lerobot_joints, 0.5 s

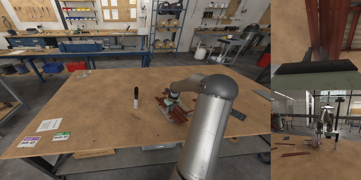R joints 35 36 22 97 -17 51 -25, 548 -178 843, 0 0 -100, 32 -95 0, 28. Torso joints 430. Base. Camera 19 142 1457, 80 -7 -60, -9 -100 0
{"j1.pos": 35.4, "j2.pos": 35.8, "j3.pos": 22.0, "j4.pos": 97.2, "j5.pos": -16.5, "j6.pos": 50.8, "j7.pos": -25.4, "grip.pos": 26, "t1.pos": 430.4, "forward.pos": 0.0, "left.pos": 0.0, "turn_left.pos": 0.0}

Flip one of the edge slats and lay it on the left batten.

{"j1.pos": 33.5, "j2.pos": 39.2, "j3.pos": 20.2, "j4.pos": 96.4, "j5.pos": -17.1, "j6.pos": 47.7, "j7.pos": -21.7, "grip.pos": 20, "t1.pos": 430.4, "forward.pos": 0.0, "left.pos": -0.1, "turn_left.pos": 0.0}
